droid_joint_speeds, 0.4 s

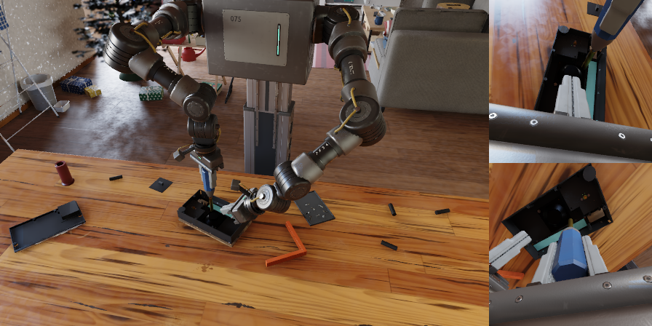R joints 95 4 -122 102 -58 -1 38, 455 -66 161, 0 0 -100, -53 -85 0, 34. L joints 71 20 -114 73 -20 30 -132, 510 7 102, -20 -76 -61, -97 25 0, 1. Torso joints 827. Base. Camera 1221 291 892, -75 -23 -62, -28 96 -2

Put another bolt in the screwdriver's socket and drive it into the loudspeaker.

[0.00, 0.00, 0.00, 0.00, 0.00, 0.00, 0.00, 1.00, -0.03, -0.05, 0.00, -0.04, 0.01, -0.01, -0.01, 0.95, 0.000, 0.000, 0.000, 0.000]
